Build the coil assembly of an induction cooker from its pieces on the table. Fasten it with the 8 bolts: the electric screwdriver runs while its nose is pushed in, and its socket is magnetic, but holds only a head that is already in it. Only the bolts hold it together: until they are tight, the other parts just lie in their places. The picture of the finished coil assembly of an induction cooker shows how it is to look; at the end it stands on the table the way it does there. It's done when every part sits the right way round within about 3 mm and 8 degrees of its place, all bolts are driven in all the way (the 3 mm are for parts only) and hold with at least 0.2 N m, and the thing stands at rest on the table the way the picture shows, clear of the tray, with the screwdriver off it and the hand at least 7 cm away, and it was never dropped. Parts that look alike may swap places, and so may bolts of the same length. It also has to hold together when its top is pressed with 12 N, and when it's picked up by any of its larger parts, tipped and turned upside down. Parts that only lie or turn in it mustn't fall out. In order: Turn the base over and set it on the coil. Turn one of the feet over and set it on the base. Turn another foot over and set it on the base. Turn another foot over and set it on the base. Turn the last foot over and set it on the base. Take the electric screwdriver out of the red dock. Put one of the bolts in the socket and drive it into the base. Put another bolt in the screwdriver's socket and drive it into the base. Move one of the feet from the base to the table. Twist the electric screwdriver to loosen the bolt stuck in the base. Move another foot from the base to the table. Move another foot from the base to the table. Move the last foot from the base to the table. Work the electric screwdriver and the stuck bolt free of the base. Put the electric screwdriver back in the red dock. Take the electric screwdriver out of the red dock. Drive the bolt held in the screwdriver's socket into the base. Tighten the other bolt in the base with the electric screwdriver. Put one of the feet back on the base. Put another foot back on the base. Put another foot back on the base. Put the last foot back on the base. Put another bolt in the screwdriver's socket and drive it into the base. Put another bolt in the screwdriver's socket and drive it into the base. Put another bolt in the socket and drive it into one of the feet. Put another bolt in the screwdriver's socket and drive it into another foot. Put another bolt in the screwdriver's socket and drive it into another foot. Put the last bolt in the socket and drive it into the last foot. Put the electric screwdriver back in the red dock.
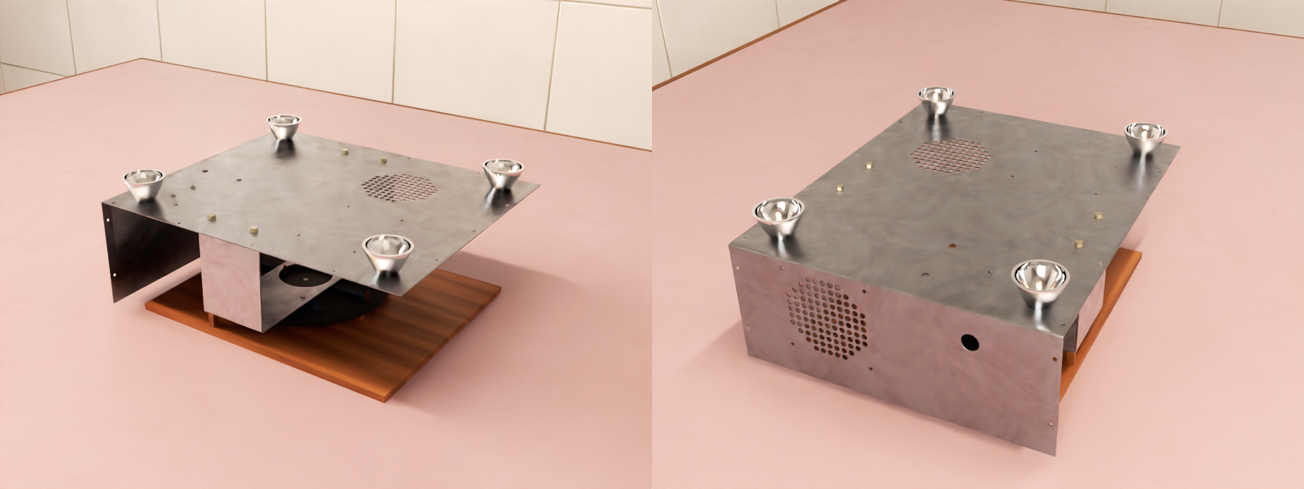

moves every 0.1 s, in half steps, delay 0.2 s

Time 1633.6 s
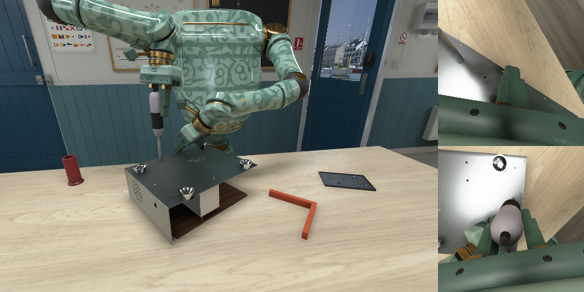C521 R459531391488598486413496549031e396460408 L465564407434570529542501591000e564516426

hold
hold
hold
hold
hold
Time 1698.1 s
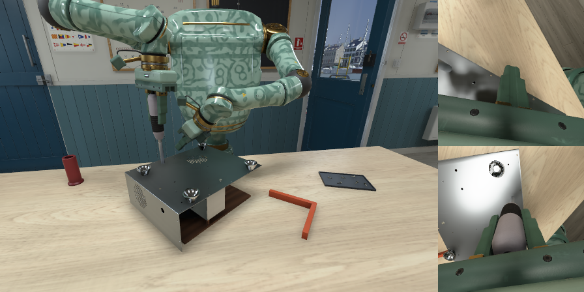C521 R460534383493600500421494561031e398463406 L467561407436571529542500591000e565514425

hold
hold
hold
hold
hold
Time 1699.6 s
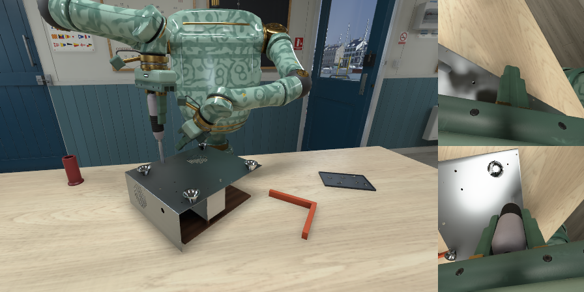C521 R460534383493600501421494562031e397463406 L467561407436571529542500591000e565514425

hold
hold
hold
hold
hold
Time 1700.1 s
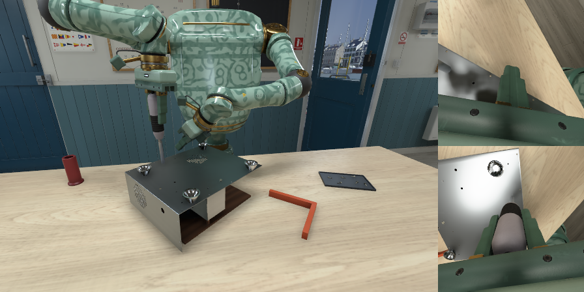C521 R460534383493600500421495561031e397463406 L467561407436571529542500591000e565514425

hold
hold
hold
hold
hold
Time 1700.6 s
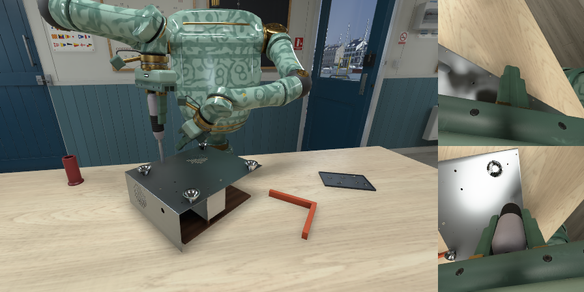C521 R460534383493600501421494561030e397463406 L467561407436571529542500591000e565514425

hold
hold
hold
hold
hold
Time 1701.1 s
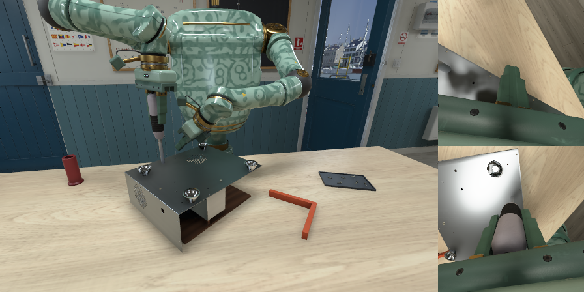C521 R460533383493600501421494562031e398463406 L467561407436571529542500591000e565514425

hold
hold
hold
hold
hold
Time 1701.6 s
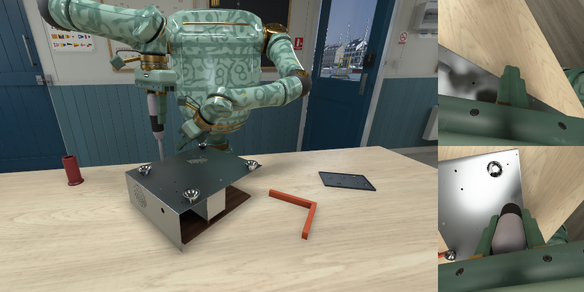C521 R460534383493600500421495562031e397463406 L467561407436571529542500591000e565514425

hold
hold
hold
hold
hold
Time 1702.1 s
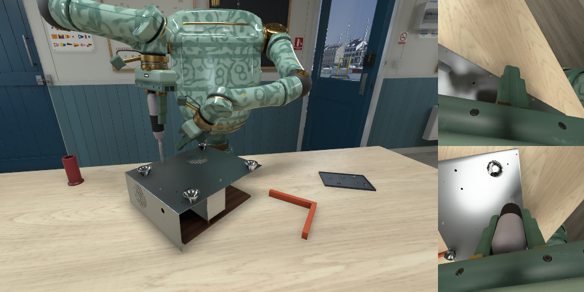C521 R460533383494600500421495561031e397463406 L467561407436571529542500591000e565514425

hold
hold
hold
hold
hold
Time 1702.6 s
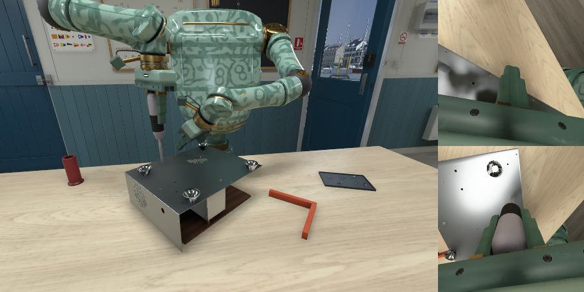C521 R460534383494600500421495562031e397464406 L467561407436571529542500591000e565514425

hold
hold
hold
hold
hold
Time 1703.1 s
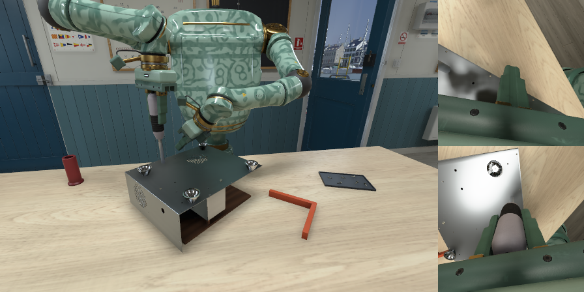C521 R460534383494600500421495561031e397463406 L467561407436571529542500591000e565514425

hold
hold
hold
hold
hold
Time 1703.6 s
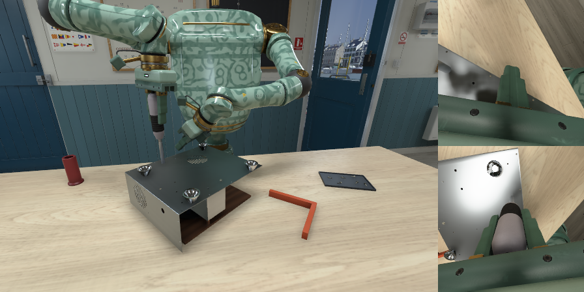C521 R460534383494600501421495562031e397464406 L467561407436571529542500591000e565514425

hold
hold
hold
hold
hold
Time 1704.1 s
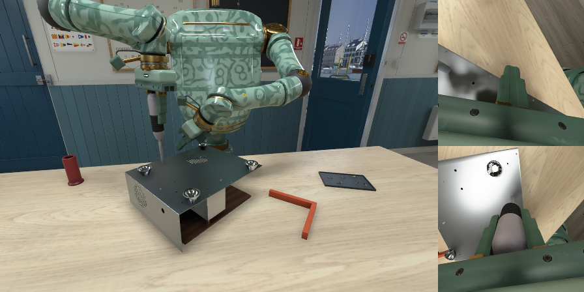C521 R460534383494600501421495562031e397464406 L467561407436571529542500591000e565514425

hold
hold
hold
hold
hold
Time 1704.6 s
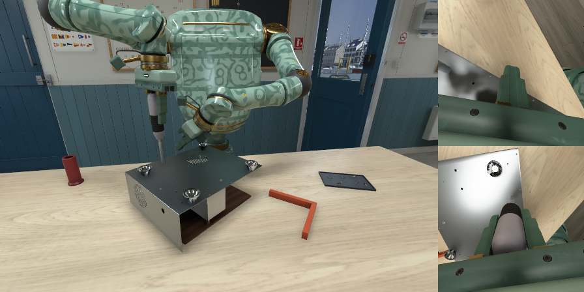C521 R460534383494600500421495562031e397464406 L467561407436571529542500591000e565514425

hold
hold
hold
hold
hold
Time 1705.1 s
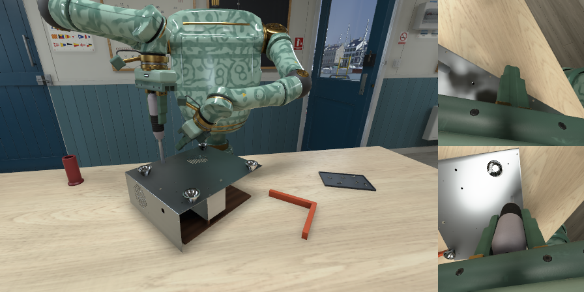C521 R460534383494600500421495561031e397463406 L467561407436571529542500591000e565514425

hold
hold
hold
hold
hold
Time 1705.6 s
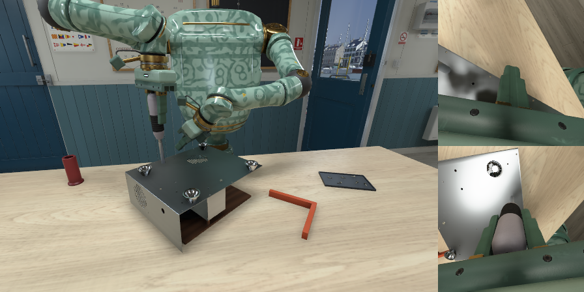C521 R460534383494600500421495562031e397464407 L467561407436571529542500591000e565514425

hold
hold
hold
hold
hold
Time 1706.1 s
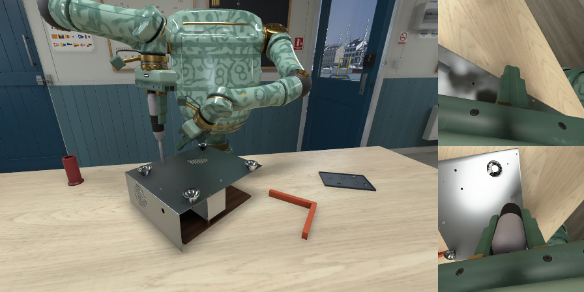C521 R460534383494600500421495561031e397464407 L467561407436571529542500591000e565514425

hold
hold
hold
hold
hold
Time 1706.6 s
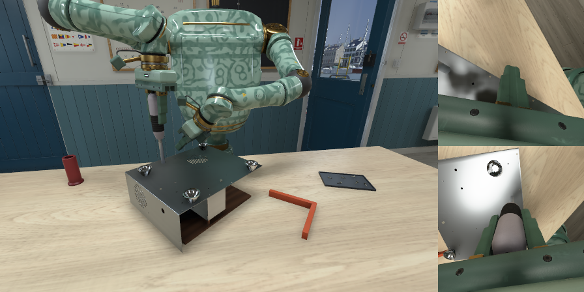C521 R460533383494600500421495561031e397463407 L467561407436571529542500591000e565514425

hold
hold
hold
hold
hold
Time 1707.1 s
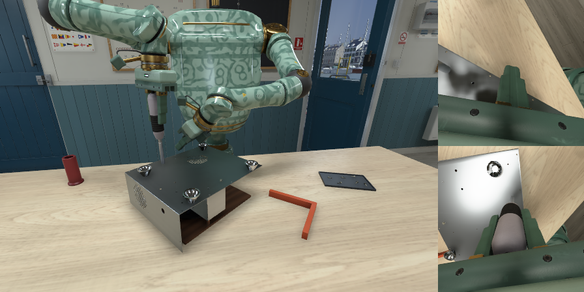C521 R460534383494600500421495560031e397463406 L467561407436571529542500591000e565514425

hold
hold
hold
hold
hold
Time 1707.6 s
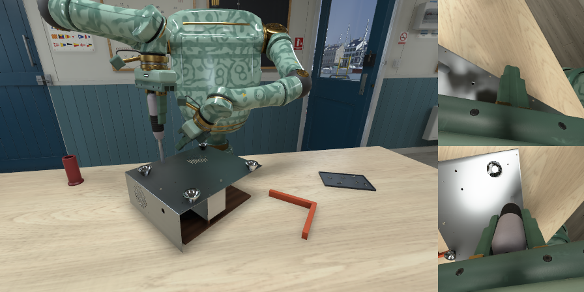C521 R460534382493600500421495562031e397463406 L467561407436571529542500591000e565514425

hold
hold
hold
hold
hold
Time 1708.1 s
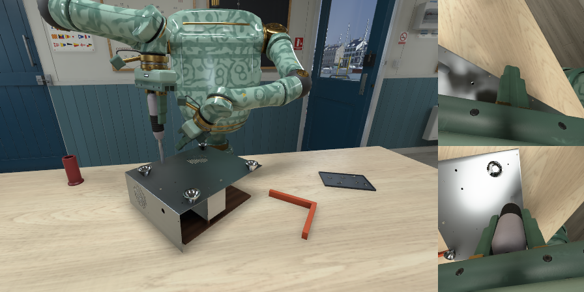C521 R460534382494600500421495561031e397463406 L467561407436571529542500591000e565514425

hold
hold
hold
hold
hold
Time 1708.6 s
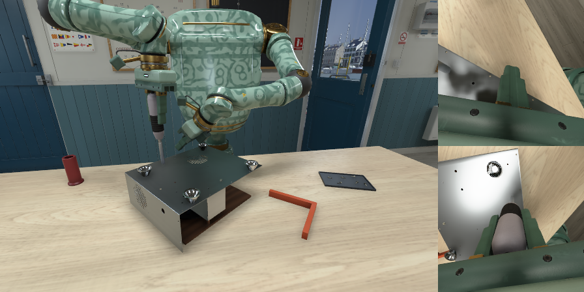C521 R460533382494600500421495562031e397463406 L467561407436571529542500591000e565514425

hold
hold
hold
hold
hold
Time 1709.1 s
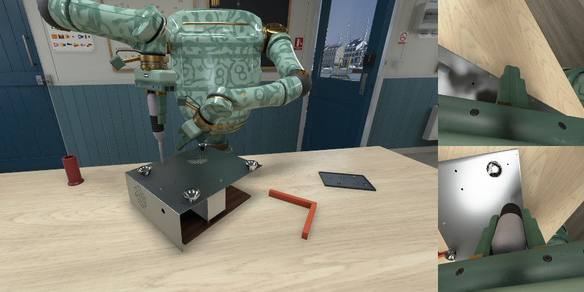C521 R460534382494600500421495562031e397463406 L467561407436571529542500591000e565514425

hold
hold
hold
hold
hold
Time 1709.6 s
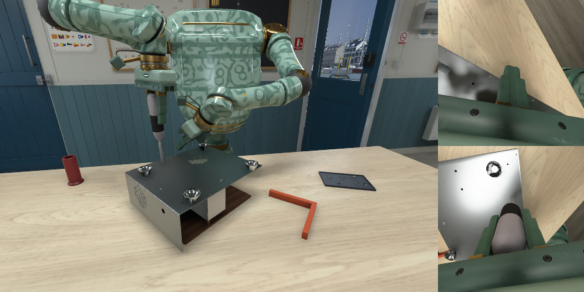C521 R460534382494600500421495562031e397464407 L467561407436571529542500591000e565514425

hold
hold
hold
hold
hold
